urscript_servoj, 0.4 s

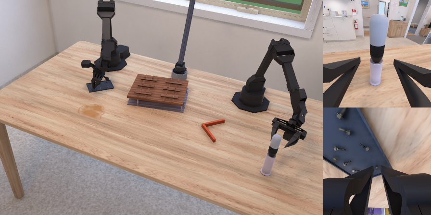R joints 29 9 124 -29 54 -63, 374 -388 25, 14 -37 -92, 94 35 0, 13. L joints -42 17 113 97 55 52, 525 666 142, 92 -27 -29, -28 -96 0, 62. Camera 1721 614 1085, -74 -31 -59, -42 91 4
servoj([0.5044, 0.1535, 2.1619, -0.5049, 0.9501, -1.1031]) # right
rq_move(204) # right
servoj([-0.7351, 0.3043, 1.9743, 1.6996, 0.9664, 0.9019]) # left
rq_move(14) # left

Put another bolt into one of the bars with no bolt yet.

servoj([0.5044, 0.1642, 2.1772, -0.5124, 0.9283, -1.0825]) # right
